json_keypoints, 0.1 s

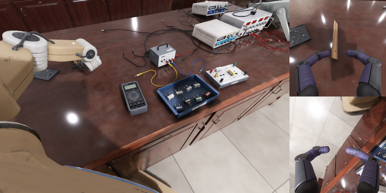R 414 -366 237, 0 0 -100, 17 99 0, 39, tips 0 -28 130, 0 27 131. L 496 684 48, 29 82 -50, 94 -34 0, 37, tips 0 28 130, 0 -27 130. Base. Head 28 50. Camera 98 37 524, 56 30 -77, 47 -88 0
{"right": {"points": [414.4, -366.2, 356.9, 409.4, -395.0, 236.9, 419.2, -337.2, 236.9], "thumb": [0.0, -28.0, 130.2], "index": [0.0, 27.2, 130.7]}, "left": {"points": [461.0, 586.6, 107.9, 523.0, 674.8, 47.9, 468.8, 694.1, 48.0], "thumb": [0.0, 27.6, 129.9], "index": [0.0, -26.5, 130.3]}, "base": [0.0, 0.0, 0.000], "head": [0.489, 0.874]}

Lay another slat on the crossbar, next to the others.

{"right": {"points": [414.3, -366.4, 356.8, 409.3, -395.1, 236.8, 419.2, -337.3, 236.9], "thumb": [0.0, -28.2, 130.2], "index": [0.0, 27.2, 130.6]}, "left": {"points": [458.8, 585.4, 101.9, 520.5, 673.7, 41.9, 466.8, 692.9, 42.0], "thumb": [0.0, 27.7, 129.9], "index": [0.0, -26.6, 130.2]}}
